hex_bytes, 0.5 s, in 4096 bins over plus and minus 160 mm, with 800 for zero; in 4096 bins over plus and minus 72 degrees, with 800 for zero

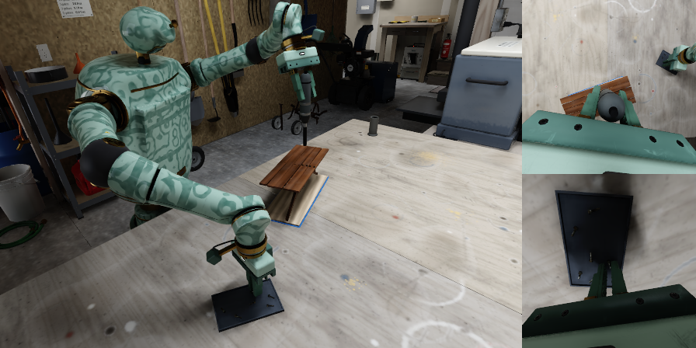R -50 584 505, -1 100 -1, -56 0 83, 10. L 114 231 863, 22 92 -34, -85 0 -53, 31. Base. Camera 601, -3 48 87, 100 6 0

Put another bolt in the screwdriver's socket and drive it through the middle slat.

7FC815832800800800EAC800800800800800800FFF800800800
